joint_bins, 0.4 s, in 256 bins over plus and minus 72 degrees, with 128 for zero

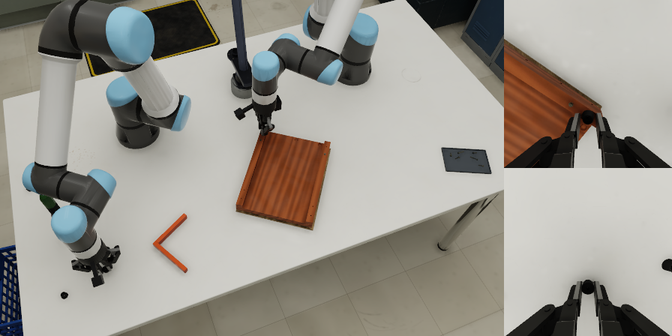R joints -38 18 120 138 90 -38, 530 -618 38, 0 0 -100, 0 -100 0, 17. L joints 51 10 122 132 90 140, 254 -25 81, 0 0 -100, -100 0 0, 23. Camera 1102 -386 1228, -52 19 -83, 35 94 0

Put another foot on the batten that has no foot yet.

128 117 120 100 121 132 0 123 115 127 125 123 104 89
